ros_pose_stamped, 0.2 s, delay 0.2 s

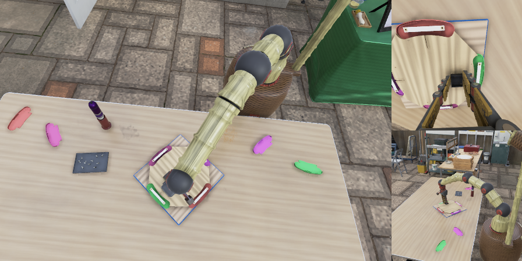R 674 -444 53, -13 -15 -98, 76 -64 0, 32. Base. Camera 851 -392 959, -45 4 -89, -7 99 8
pose: {position: {x: 0.6740, y: -0.4436, z: 0.0532}, orientation: {x: 0.902, y: 0.419, z: -0.091, w: 0.043}}
gripper: {position: 0.0320}
base: {forward: 0.0000, left: 0.0000, turn_left: 0.000}

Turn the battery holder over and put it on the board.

pose: {position: {x: 0.6737, y: -0.4425, z: 0.0501}, orientation: {x: 0.902, y: 0.420, z: -0.091, w: 0.043}}
gripper: {position: 0.0217}
